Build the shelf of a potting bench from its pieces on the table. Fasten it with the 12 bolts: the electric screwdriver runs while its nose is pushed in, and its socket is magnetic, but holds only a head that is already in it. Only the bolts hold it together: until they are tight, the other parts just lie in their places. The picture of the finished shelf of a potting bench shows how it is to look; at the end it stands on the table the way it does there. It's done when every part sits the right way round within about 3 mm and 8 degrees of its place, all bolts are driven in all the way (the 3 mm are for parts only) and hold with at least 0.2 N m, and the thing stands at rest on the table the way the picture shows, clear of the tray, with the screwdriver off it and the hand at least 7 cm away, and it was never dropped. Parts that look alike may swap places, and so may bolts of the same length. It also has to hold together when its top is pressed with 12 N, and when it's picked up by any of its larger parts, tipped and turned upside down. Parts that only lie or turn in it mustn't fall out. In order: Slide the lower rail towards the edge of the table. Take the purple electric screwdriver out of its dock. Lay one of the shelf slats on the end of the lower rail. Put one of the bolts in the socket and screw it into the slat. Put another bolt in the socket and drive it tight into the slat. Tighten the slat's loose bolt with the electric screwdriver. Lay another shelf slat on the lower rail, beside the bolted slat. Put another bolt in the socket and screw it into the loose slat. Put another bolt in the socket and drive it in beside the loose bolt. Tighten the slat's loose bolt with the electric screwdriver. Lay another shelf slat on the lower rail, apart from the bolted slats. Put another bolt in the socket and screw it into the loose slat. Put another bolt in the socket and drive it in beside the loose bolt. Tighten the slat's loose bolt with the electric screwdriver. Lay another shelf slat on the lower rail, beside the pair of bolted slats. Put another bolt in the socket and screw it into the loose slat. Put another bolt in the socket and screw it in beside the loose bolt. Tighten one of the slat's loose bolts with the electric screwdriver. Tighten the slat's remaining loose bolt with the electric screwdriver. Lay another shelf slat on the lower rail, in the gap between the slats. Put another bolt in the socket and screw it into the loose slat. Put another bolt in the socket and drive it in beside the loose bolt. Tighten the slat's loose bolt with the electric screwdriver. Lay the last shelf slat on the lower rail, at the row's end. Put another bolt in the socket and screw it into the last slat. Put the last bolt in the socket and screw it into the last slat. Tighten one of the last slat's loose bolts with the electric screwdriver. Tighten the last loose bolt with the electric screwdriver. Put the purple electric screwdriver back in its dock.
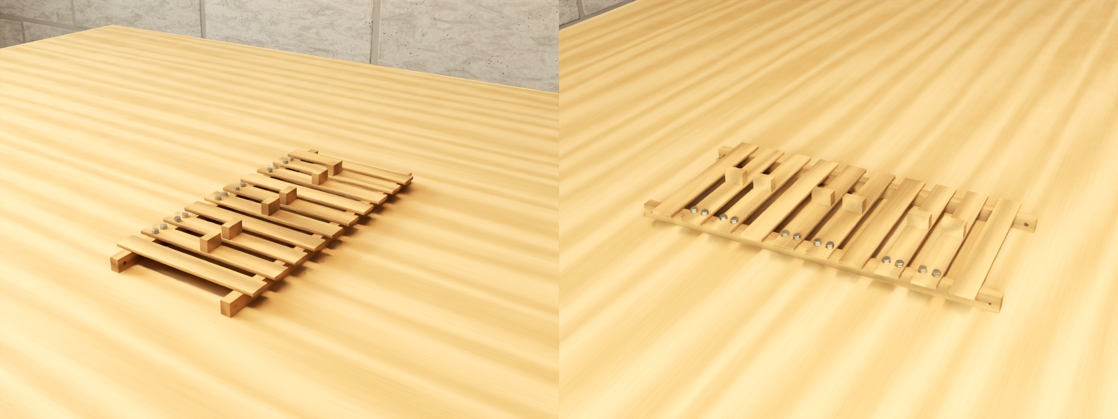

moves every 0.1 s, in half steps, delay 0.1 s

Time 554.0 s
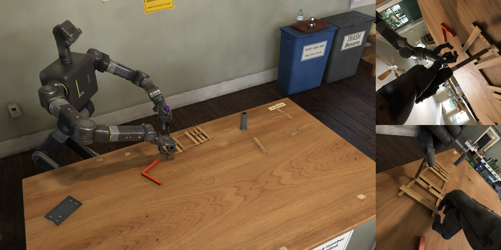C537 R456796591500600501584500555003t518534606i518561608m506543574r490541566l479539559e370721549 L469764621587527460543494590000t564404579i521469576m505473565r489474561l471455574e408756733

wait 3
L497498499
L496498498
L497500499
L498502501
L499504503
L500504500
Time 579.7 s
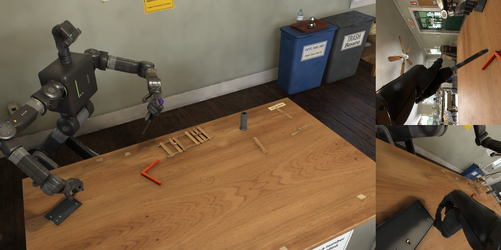C537 R351793518507600502522497598000t517540606i519552608m507545563r490543556l478542551e290707528 L453740595556556439550536579000t564404579i521469576m505473564r489474561l471455574e422732718

R566482582503484477500
R563484581503484477500
R562482579503484477500
R565482576505484476500
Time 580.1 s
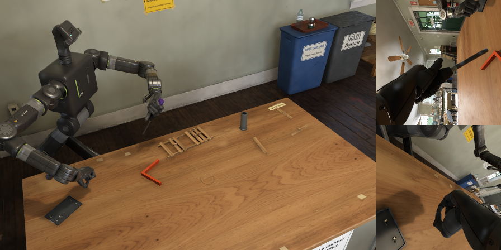C537 R365790534521598505510492599000t517540606i519552608m507545563r490543556l478542551e291707528 L453741595556556439550536579000t564404579i521469576m505473564r489474561l471455574e422732718

R566480573505484476500
R567480575505484476500
R566480577502484476500
R564482578502484476500
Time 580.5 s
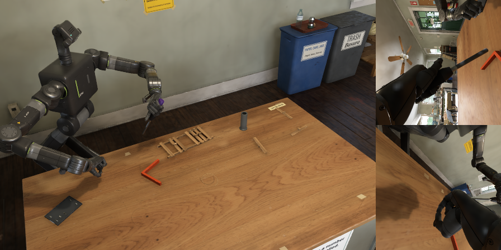C537 R379787549535593511498489599000t517540606i519552608m507545563r490543556l478542551e296710527 L453741595556556439550536579000t564404579i521469576m505473564r489474561l471455574e422732718

R563482581505484476500e543516494
R563484581505484476500i504484487
R562482579503484477500
R563482581503484477500
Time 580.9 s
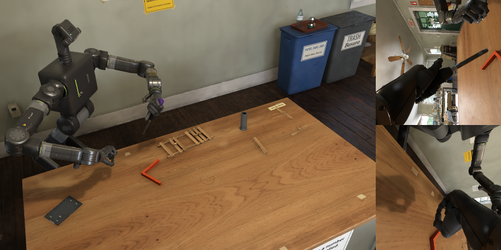C537 R392783565548586518485488598000t518540606i519552608m507545563r490543556l478542551e304714526 L453740595556556439550536579000t564404579i521469576m505473564r489474561l471455574e422732718

R566480582503484477500e561520497
R568482581505484476500
R571484579503484477500
R572482576503486477500
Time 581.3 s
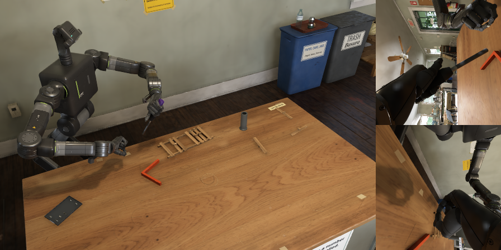C537 R406780581558577526472489595000t518540606i519552608m507545563r490543556l478542551e316718525 L453741595556557439550536579000t564404579i521469576m505473564r489474561l471455574e422733718

R569484575503486477500
R556486565504488479500t503515491 L495502503
R541488550503490485500 L491512501
R524492533501494490500 L488520500
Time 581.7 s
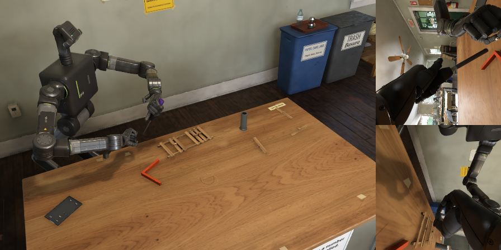C537 R419777594565568533462491592000t518540606i519552608m507545563r490543556l478542551e330724528 L453741595556556439550536579000t564404579i521469576m505473564r489474561l471455574e422733718

L486524499e495508499
R501498506 L487518501
Ri504483487
L495502503
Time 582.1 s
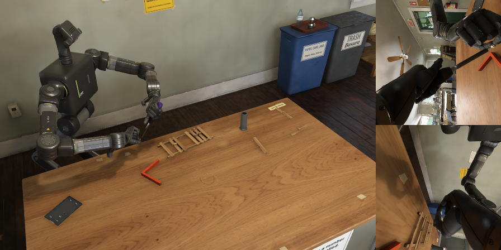C537 R421777597567566535460492591000t518540606i519552608m507545563r490543556l478542551e333725529 L451746595556556439550536579000t564404579i521469576m505473564r489474561l471455574e421734718

hold
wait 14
Ri504483486
L495500503
L489508504
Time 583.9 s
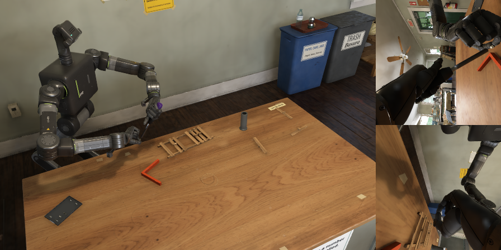C537 R421777597567566535460492591000t518540606i519552608m507545563r490543556l478542551e333725529 L451746595556556439550536579000t564404579i521469576m505473564r489474561l471455574e421735718

L486512504
R498496501 L489508504502500499500
L492502502
hold
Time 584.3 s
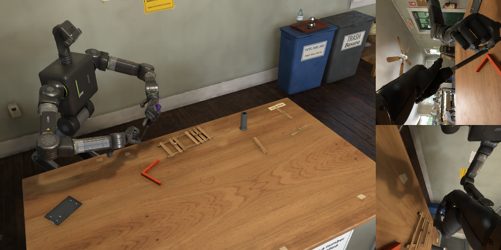C537 R421777597566566535460492591000t518540607i519552608m507545563r490543556l478542551e333725529 L449748595556556439550535579000t564404579i521469576m505473564r489474561l471455574e420737719

L497498502
R499496503
hold
hold
hold
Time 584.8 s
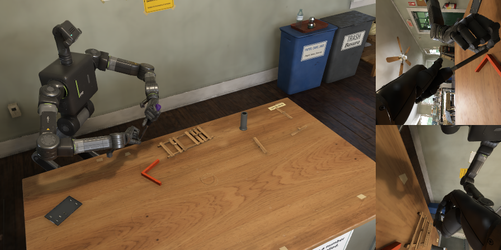C537 R421777597567566535460492591000t518540607i519552608m507545563r490543556l478542551e333725529 L449748595556557439550535579000t564404579i521469576m505473564r489474561l471455574e420737718

hold
L496496505
L495496503
Rt502515491 L495496499
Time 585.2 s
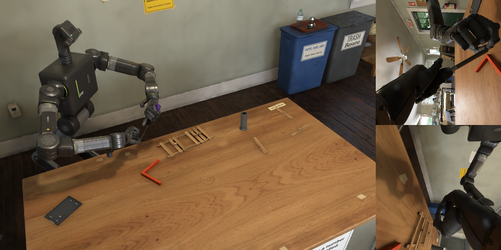C537 R421777597567566535460492591000t518540607i519552608m507545563r490543556l478542551e333725529 L449748595556557439550535579000t564404579i521469576m505473564r489474561l471455574e420737719

L497496495
L499496494
L502496496
L503498501
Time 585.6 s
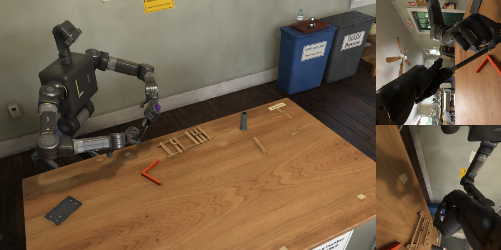C537 R421777597567566535460492591000t519539607i519551608m507545563r490543556l478542551e333725529 L448748594556557439550535579000t565404579i521470576m505473564r489474561l471455574e420737718

L503498505
L500498507
L498496508
L495496507
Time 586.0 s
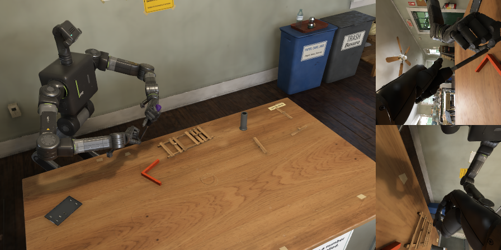C537 R421777597567566535460492591000t518539607i519551608m507545563r490543556l478542551e333725529 L449748594556557439550535579000t565404579i521470576m505473564r489474561l471455574e420737718

Ri504483485
Rt501515491 L495494503
L496494500
L496496498
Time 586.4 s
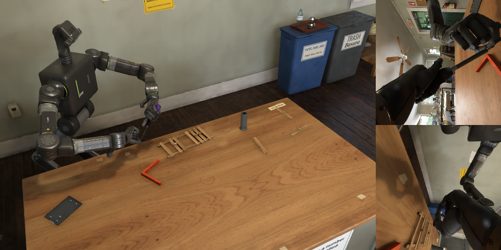C537 R421777597567566535460492591000t518540607i519551608m507545563r490543556l478542551e333725529 L449748594556556439550535579000t564404579i521469576m505473564r489474561l471455574e420737718

L499498498
L502498499
hold
L500496504
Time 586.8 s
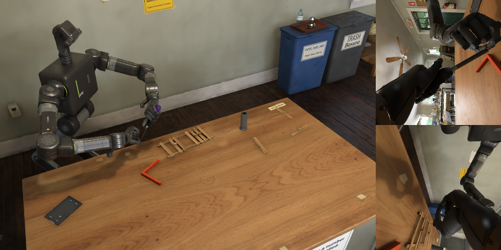C537 R421777597567566535460492591000t518539607i519551608m507545563r490543556l478542551e333725529 L449748594556557439550535579000t565404579i521470576m505473564r489474561l471455574e420737717

L498496508
hold
L496496505
L496494505
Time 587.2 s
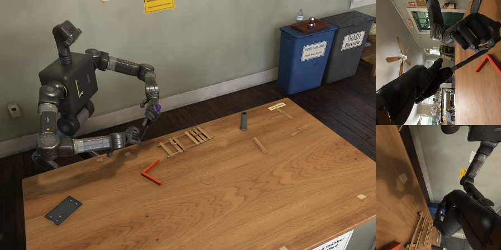C537 R421777597567566535460492591000t518540607i519551608m507545563r490543556l478542551e333725529 L449748594556557439550535579000t564404579i521469576m505473564r489474561l471455574e420737718

L497494502
hold
L497496499
L496496500
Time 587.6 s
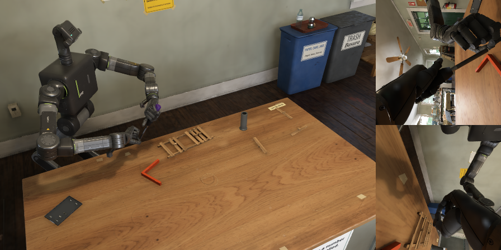C537 R421777597567566535460492591000t518540607i519551608m507545563r490543556l478542551e333725529 L449748594556556439550535579000t565404579i521470576m505473564r489474561l471455574e420737718

hold
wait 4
Rt501515492
R499498503500498500500 L497496502498502501500
R498498501503492501500 L496498500496508500500e504490502
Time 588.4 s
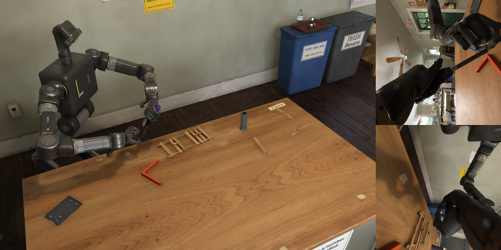C537 R421777597567566535460492591000t518540607i519551608m507545563r490543556l478542551e333725529 L448748594556556439551535579000t565404579i521470576m505473564r489474561l471455574e420737718

R500498500507486500500 L498500501493512500500
R503498501513480502500 L499496498488518500500
R503496501515476503500e525532515 L496494498486522499500
R502496499516474504500 L493492495484526496500
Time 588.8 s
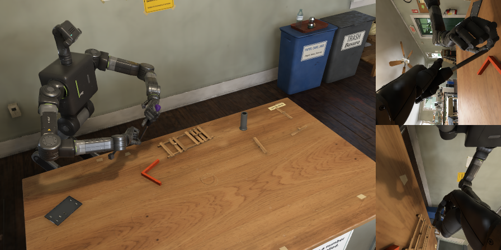C537 R421777597563565543453488587000t518540607i519552608m507545563r490543556l478542551e335727530 L448748593552553433557538573000t564404579i521470576m505473564r489474561l471455574e420737718

R500498500516474504500e530542524 L489492497484528496500
R500496500514474504500e533542525 L490492499484526496500
R500498500511478503500 L493494500487522498500
R500498500506488503500 L494496501493512500500
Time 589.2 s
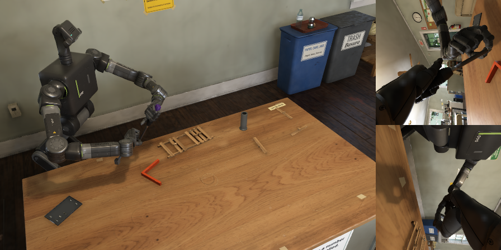C537 R421776598552560560439477576000t518540607i519552608m507545563r490543556l478542551e340735534 L446746592540543419570543557000t564404579i521470576m505473564r489474561l471455574e415748713

Ri504483484 L497492502
Rt500514492
hold
L499496503
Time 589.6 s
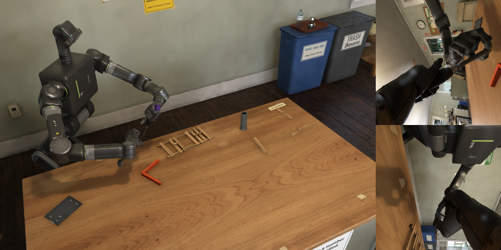C537 R421776598548559565435474572000t518540607i519552608m507545563r490543556l478542551e343736535 L446746591536540416573545552000t565404579i521470576m505473564r489474561l471455574e414751711

hold
hold
R499498503 L500498500
R499498503502496499500 L500500500498504501500
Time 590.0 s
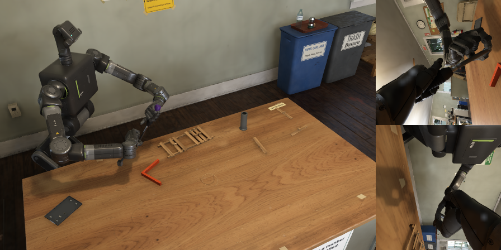C537 R421776597548559565436474572000t518540607i519552608m507545563r490543556l478542551e343736535 L446746591536540416573545552000t565404579i521470576m505473564r489474561l471455574e414751711

R499498503504492500500e512518514 L497498499496510500500
R499498503510486501500 L495496499493514500500
R499498503514480504500e533532529 L492494498489520497500
R501498502515474505500e543534538 L492494498486524496500
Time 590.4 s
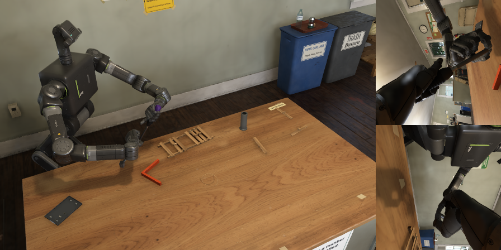C537 R421776598543557570431471566000t518540607i519552608m507545563r490543556l478542551e344739537 L445746590530537412576546545000t564404579i521470576m505473564r489474561l471455574e413751708

R501498502516472504500 L492492498484528496500
R501496502515474503500 L490492499484526496500
R499498503514476504500 L488492500485524497500
R500498504511480503500 L489492502489520497500
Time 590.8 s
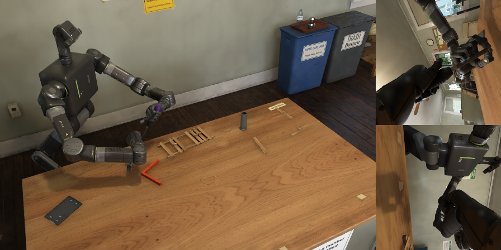C537 R421776598528549582422463550000t518540606i519551608m507545563r490543556l478542551e353744544 L443745589515526405584548526000t564404579i521470576m505473564r489474561l471455574e412752700

R500496504
L497494502497504499500
hold
hold
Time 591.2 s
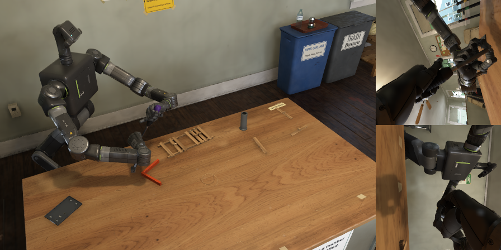C537 R421776598522546586419460543000t518540606i519552608m507545563r490543556l478542551e358745548 L442744589508522403586548517000t565404579i521470576m505473564r489474561l471455574e412750696

L499498503
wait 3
Ri504482484 L497498502
L497502502
hold
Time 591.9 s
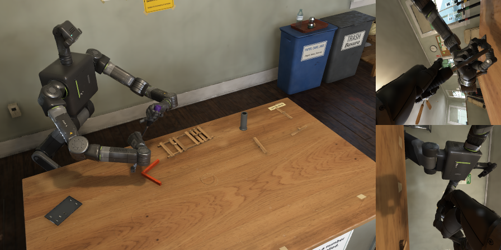C537 R421776598522546586419460543000t518540606i519551608m507545563r490543556l478542551e358745548 L442744589508522403586548518000t565404579i521470576m505473564r489474561l471455574e412750696

R499498503t500511494i503485488
R499496503t500504498i501494496
Rt500499500i500501500 L497498502500498500500
hold
